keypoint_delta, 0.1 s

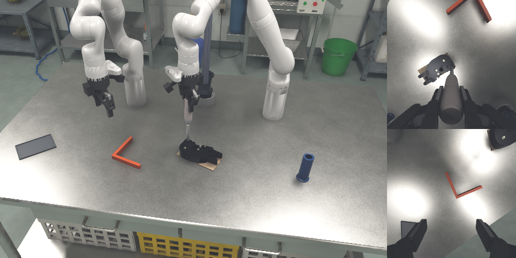R -328 747 1021, -1 100 0, 64 0 -77, 85. L -18 756 1060, -1 100 0, -48 0 88, 30. Camera 978, 0 64 77, 100 0 0

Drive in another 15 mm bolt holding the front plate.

L501507501506500493497500510
